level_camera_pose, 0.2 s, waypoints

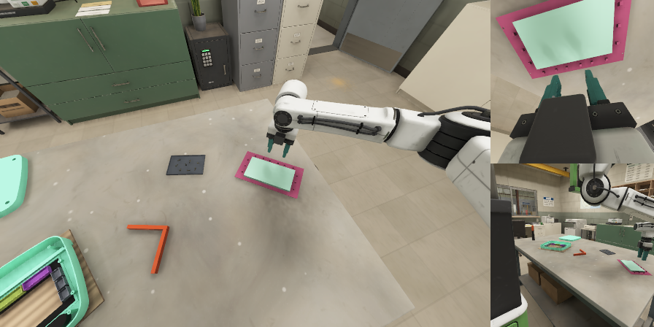R 125 507 401, -2 100 -5, -91 0 41, 49. Base. Head -20 56. Camera 1349, 0 83 56, 100 0 0
R531627350498600495409500541049 B500500500 E500500

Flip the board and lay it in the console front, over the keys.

R531628351498600495407500537049 B500499500
